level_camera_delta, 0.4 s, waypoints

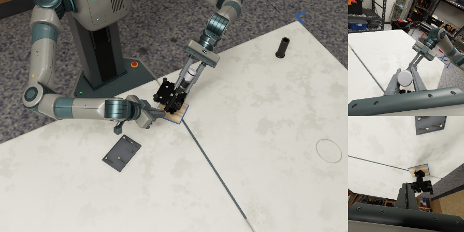R -34 1184 746, 55 73 40, -59 0 81, 4. L 45 1077 796, -49 57 -66, -85 -47 23, 33. Base. Camera 2128, 1 85 53, 100 -1 0

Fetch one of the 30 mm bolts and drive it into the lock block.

R504492503500500500496 L501500500514480510485 B500500500
